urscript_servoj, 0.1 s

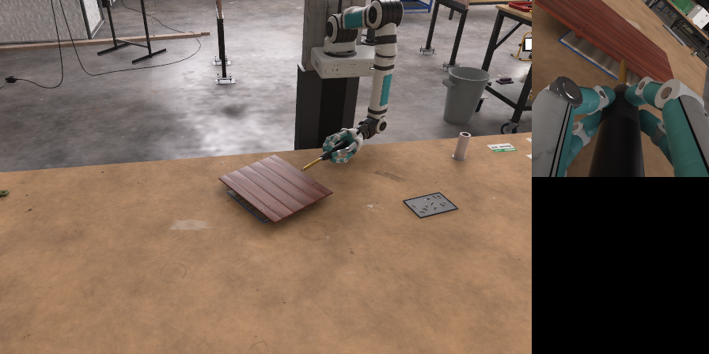R joints -8 62 117 -113 78 -74, 561 -161 59, 49 -85 -19, -85 -43 -30, 26, tips 0 -22 146, 21 -8 147, 13 17 146, -12 17 146, -20 -7 146. Torso joints 672. Base. Camera 1864 -584 864, -82 11 -56, 14 99 0
servoj([-0.1372, 1.0780, 2.0346, -1.9648, 1.3687, -1.2855])
rq_move(212)
set_thumb([0.000, -0.022, 0.146])
set_index([0.021, -0.008, 0.147])
set_middle([0.013, 0.017, 0.146])
set_ring([-0.012, 0.017, 0.146])
set_little([-0.020, -0.007, 0.146])
set_torso([0.672])
set_base([0.000, 0.000, 0.0000])

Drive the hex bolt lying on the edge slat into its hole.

servoj([-0.1738, 1.0717, 2.0479, -1.9293, 1.3719, -1.2792])
rq_move(236)
set_thumb([0.001, 0.002, 0.131])
set_index([-0.013, 0.006, 0.121])
set_middle([-0.003, -0.014, 0.121])
set_ring([0.006, -0.006, 0.127])
set_little([0.010, 0.000, 0.125])
set_base([0.000, 0.000, 0.0003])
